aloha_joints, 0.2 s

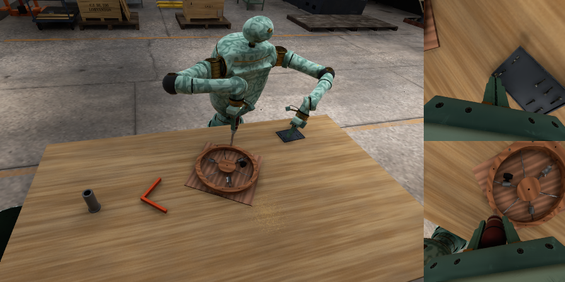R joints 120 70 -96 129 -118 108 -5, 428 -283 940, 8 4 -100, 50 -87 0, 35. L joints 98 34 -99 102 -108 69 -113, 506 62 804, 1 -37 -93, -33 87 -35, 2. Torso joints 213. Base. Camera 1128 -873 1631, -62 41 -66, 50 86 6
[1.704, 0.597, -1.724, 1.787, -1.892, 1.203, -1.971, 0.02, 2.088, 1.214, -1.673, 2.246, -2.054, 1.882, -0.092, 0.32, 0.213, 0.000, 0.000, 0.000]

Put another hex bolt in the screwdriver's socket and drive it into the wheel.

[1.585, 0.614, -1.610, 1.785, -1.843, 1.071, -1.779, 0.00, 2.079, 1.216, -1.673, 2.245, -2.053, 1.868, -0.088, 0.22, 0.213, 0.000, 0.000, 0.000]
